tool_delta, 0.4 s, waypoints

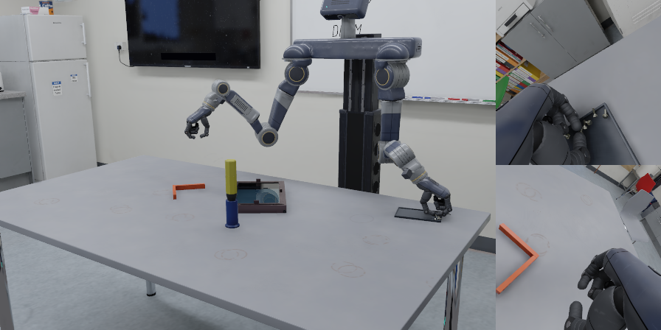R -220 414 2109, 1 100 0, -95 1 -32, 8, tips 17 30 107, 18 63 108, 7 43 74, -10 40 66, -21 39 60. L 623 601 1622, 6 100 -3, -91 6 40, 0, tips 17 -35 106, 20 -52 106, 6 -43 73, -10 -40 65, -21 -39 59. Base. Camera 602, -1 24 97, 100 2 0

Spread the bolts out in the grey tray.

R500500500500500500500t500500500m500500500r500500500l500500500 L500501502500500500500t500497499i500499501m500500496r500499496l500500497 B500500500
